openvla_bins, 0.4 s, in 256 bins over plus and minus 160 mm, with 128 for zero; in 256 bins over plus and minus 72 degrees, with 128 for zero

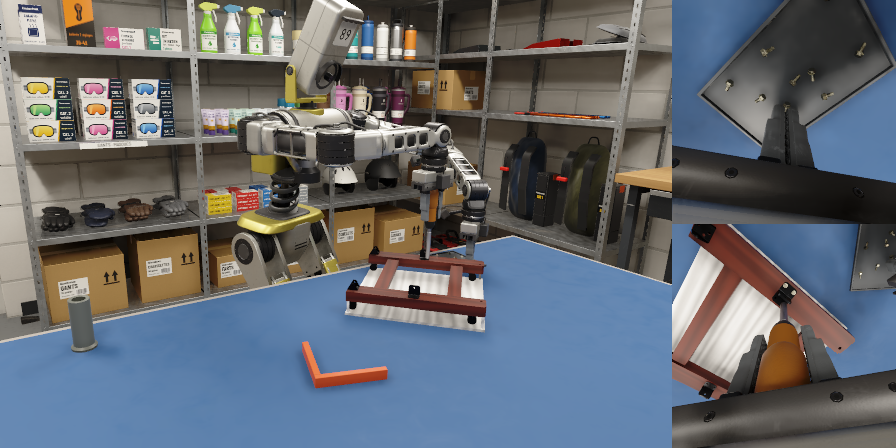R 250 -24 1331, -1 96 27, 79 -16 59, 35. L 398 104 1508, -1 97 26, 44 -23 87, 2. Base. Camera 507, 1 -96 -26

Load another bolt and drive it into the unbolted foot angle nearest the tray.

128 126 128 128 128 128 1 128 128 128 128 128 128 0 128 128 128
